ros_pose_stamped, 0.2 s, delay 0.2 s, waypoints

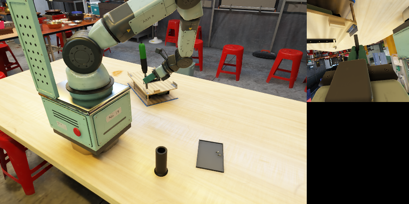R 345 -30 145, -17 78 -60, -98 -17 6, 11. Camera -430 -567 579, 72 46 -51, 54 -84 -1
pose: {position: {x: 0.3454, y: -0.0304, z: 0.1450}, orientation: {x: -0.678, y: 0.586, z: 0.357, w: 0.265}}
gripper: {position: 0.0107}

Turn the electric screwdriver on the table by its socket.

pose: {position: {x: 0.3465, y: -0.0320, z: 0.1410}, orientation: {x: -0.677, y: 0.585, z: 0.358, w: 0.266}}
gripper: {position: 0.0001}
